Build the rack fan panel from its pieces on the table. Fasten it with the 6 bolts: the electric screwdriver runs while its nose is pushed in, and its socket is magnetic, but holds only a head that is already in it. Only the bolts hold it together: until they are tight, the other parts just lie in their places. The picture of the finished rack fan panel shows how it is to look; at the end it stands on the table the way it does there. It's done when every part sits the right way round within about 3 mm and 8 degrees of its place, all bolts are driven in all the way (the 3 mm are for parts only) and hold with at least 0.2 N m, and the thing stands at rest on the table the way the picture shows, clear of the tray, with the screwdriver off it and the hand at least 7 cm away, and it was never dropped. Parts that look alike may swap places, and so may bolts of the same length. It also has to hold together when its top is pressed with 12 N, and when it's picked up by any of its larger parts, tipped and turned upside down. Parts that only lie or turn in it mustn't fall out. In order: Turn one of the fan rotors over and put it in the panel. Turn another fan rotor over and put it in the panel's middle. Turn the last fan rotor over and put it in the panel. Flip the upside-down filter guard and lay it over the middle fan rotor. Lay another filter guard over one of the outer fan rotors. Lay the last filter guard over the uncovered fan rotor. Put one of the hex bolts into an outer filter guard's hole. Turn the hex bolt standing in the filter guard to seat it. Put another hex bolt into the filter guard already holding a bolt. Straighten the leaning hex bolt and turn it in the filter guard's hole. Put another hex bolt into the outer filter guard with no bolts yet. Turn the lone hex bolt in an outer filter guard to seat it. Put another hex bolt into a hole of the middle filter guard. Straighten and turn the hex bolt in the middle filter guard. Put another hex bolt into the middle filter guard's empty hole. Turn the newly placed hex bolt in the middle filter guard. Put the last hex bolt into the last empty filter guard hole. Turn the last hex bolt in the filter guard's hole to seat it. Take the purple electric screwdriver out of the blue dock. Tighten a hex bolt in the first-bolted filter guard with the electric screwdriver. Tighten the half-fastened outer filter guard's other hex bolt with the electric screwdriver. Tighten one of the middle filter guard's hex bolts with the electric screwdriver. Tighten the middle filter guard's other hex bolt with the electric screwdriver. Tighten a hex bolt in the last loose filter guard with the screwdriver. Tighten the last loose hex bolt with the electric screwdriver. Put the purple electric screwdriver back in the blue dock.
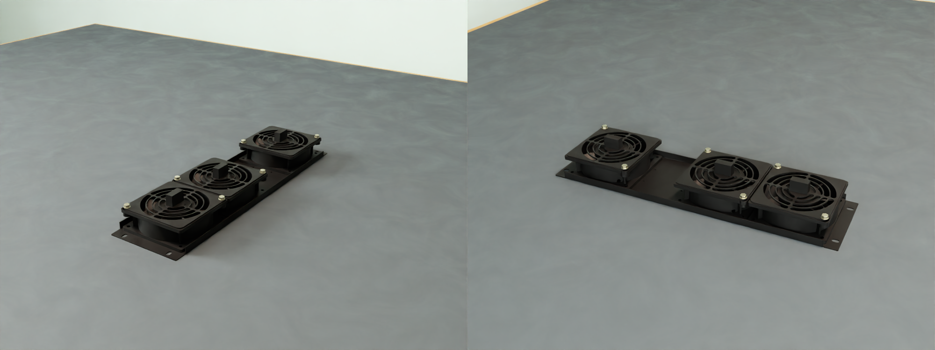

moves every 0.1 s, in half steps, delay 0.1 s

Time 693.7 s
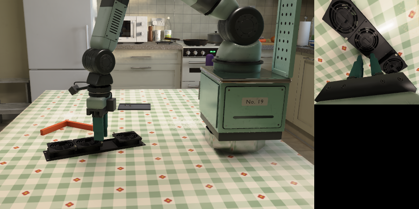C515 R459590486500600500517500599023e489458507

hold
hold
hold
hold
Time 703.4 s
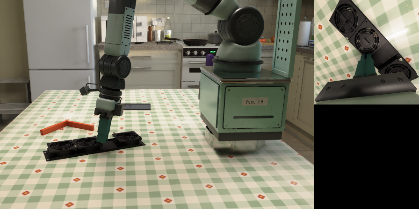C515 R460593487483597483515519597004e489457507

R499502498515500484500
R499502498519500480500
R499502498518500481500
R499502498513500485500
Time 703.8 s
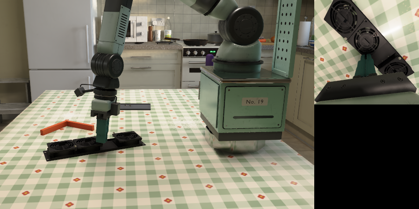C515 R460593487493600493516508598004e488459511

R499502498507500492500
hold
R500502500500500500500
hold
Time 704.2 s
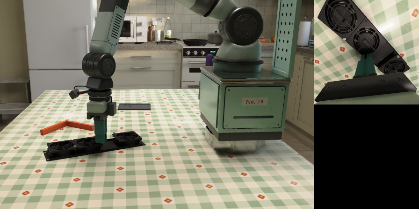C515 R459593486500600500517500599004e486461511

Re495508527
hold
R500502500500502500500
R500504500500516500500
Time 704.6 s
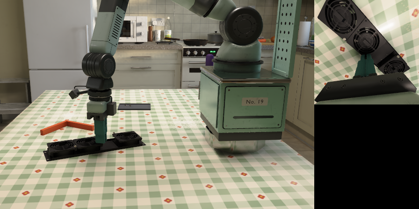C515 R459593486500600500517500599004e486462515

R500504500500532500500
R500504500500558500500
R500504500500580500500
R500504500500594500500
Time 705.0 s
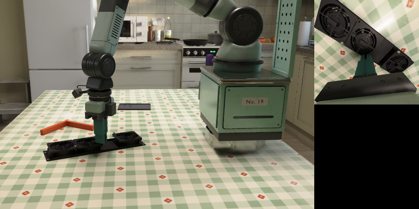C515 R459593486500600500547500588004e486461511

R500504500500598500500
R500504500500598500500
R500504500500598500500
R500504500501596502500
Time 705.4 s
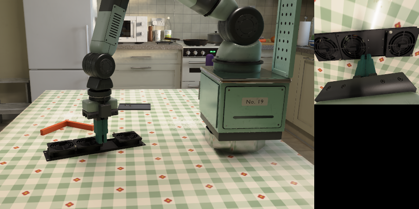C515 R459593486500600499593500538004e488460505

R500504500501594502500
R498504501500594500500
R498504501500594500500
R498504501502596499500
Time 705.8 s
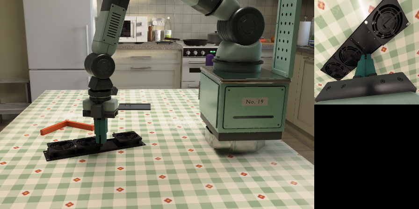C515 R459593486500600499598500479004e489459500

R500504500500596500500
R500504500500598500500
R500504500500596500500
R500504500500598500500
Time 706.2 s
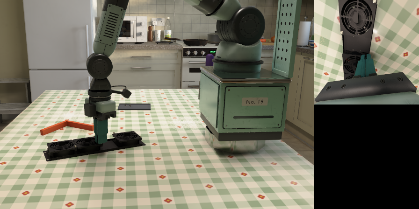C515 R459593486500600499562500421004e491459494

R500504500500594500500
R499504503500584500500
R499504503500566500500
R501504502500538500500
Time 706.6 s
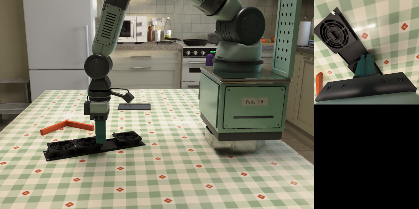C515 R459593486500600499500499400004e492460489

hold
hold
hold
Re498502501
hold
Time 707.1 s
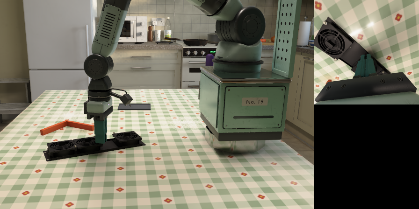C515 R459593486500600499483499401004e493460488

hold
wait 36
R500504500502512499500
R500504500502528499500
R500504500501554502500
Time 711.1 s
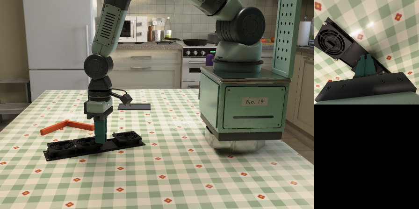C515 R459593486500600500477500403004e493460486

R500504500501578502500
R500504500500590500500
R500504500500594500500
R500504500500596500500
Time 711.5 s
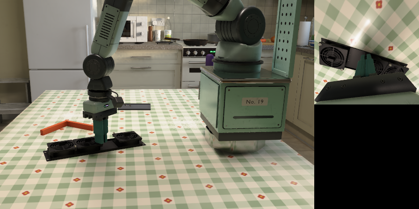C515 R459593486500600500436500423004e495461482

R502504499500596500500
R502504499500596500500
R502504499500596500500
R500504500500596500500
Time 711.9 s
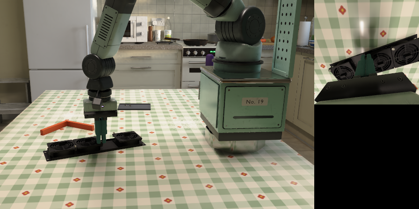C515 R459593486500600500400500490004e498463474

R500504500500596500500
R500504500502596499500
R500504500502598499500
R500504500500596500500
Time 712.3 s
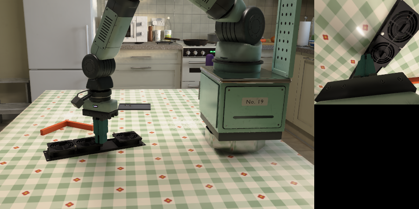C515 R459593486500600500417500556004e501467467

R500504500500596500500
R500504500500594500500
R500504500500596500500
R500504500500594500500
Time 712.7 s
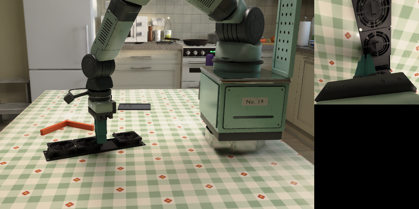C515 R459593486500600499472501596004e503470462

R500504500502592499500
R500504500502582499500
R500504500500564500500
R500502500501534502500
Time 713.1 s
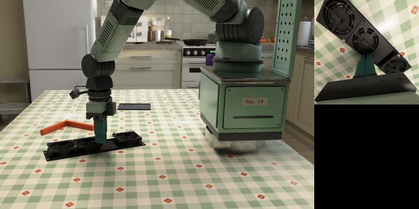C515 R459593486500600500528500596004e504472459

hold
hold
R500502500500500500514
R500502500500500500511
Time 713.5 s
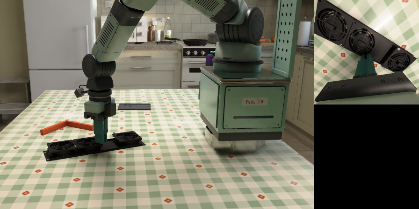C515 R459593486500600500542500591004e505473458

hold
hold
hold
hold
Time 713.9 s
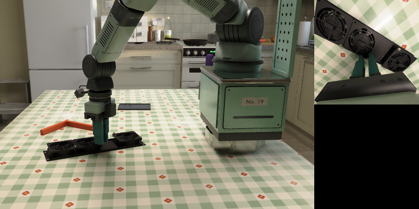C515 R460594486500600500542500591015e505473458

hold
hold
hold
Re481470540
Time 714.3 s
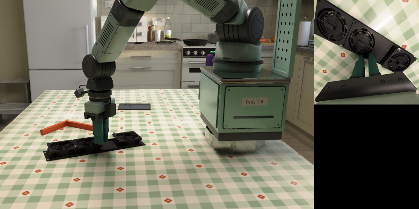C515 R459594486500600500542500591015e505473458

hold
hold
hold
hold
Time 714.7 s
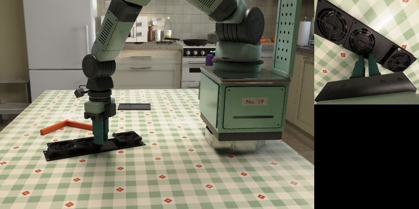C515 R459594486500600500541500591015e502469463

hold
hold
hold
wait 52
R500496500
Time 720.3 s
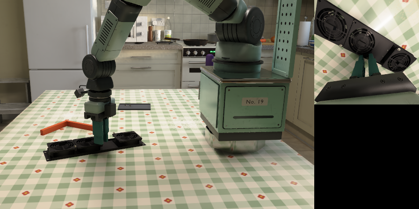C515 R459594486500600500542500591015e502469463

R500494500500498500508
R500490500500492500500
R500488500500482500500
R501488502500468500500
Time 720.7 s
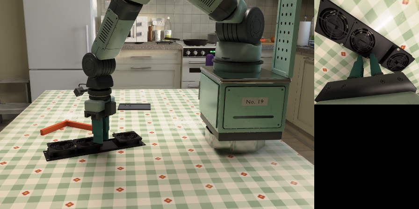C515 R459592486500600500538500593023e503468463

R501492502500456500500
R501494502500446500500
R501498502500440500500
R501500502500436500500
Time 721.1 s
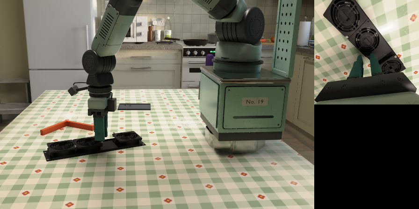C515 R460590487500600500505500600023e502465466

R501500502500434500500
R502498499500436500500
R501498502500434500500
R501500502500436500500
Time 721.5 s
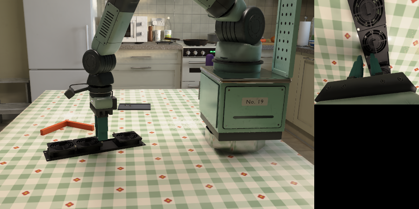C515 R460590487500600500457500590023e500462471

R501500502500436500500
R502498499500436500500
R501498502500436500500
R501500502500438500500
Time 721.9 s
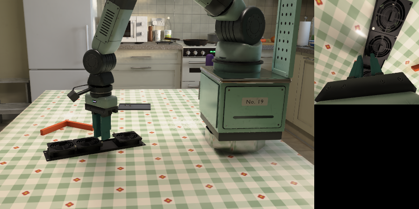C515 R460590487500600500420500560023e499460476

R501500502500438500500
R501500502500434500500
R501500502500436500500
R501500502500436500500
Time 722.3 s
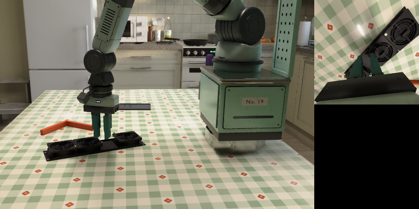C515 R460590488500600500402499518023e497458481

R501498502500436500500
R502498499500438500500
R502500499500436500500
R501500502500436500500
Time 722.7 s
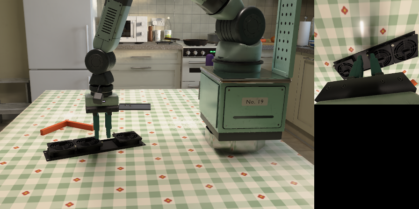C515 R461590488499600500404499471023e495457485

R501500502500434500500
R502500504500434500500
R502500504500436500500
R501498502500438500500
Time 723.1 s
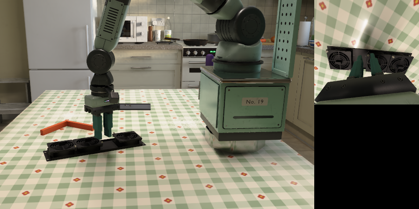C515 R461590488499600500433499425023e494456491

R502500499502438499500
R501500502502438499500
R501500502500436500500
R501500502500434500500
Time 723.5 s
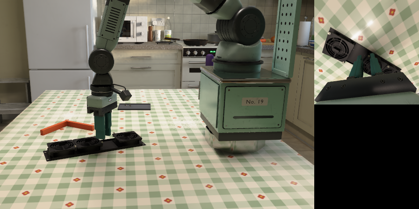C515 R461590489499600500474500403023e493456495

R503500501500436500500
R501500502500436500500
R501498502500434500500
R501498502499436498500
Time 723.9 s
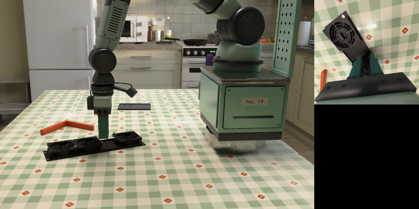C515 R461590489499600500516500401023e492456498

R501500502500436500500
R499500503500436500500
R500500500500438500500
R500498500500446500500
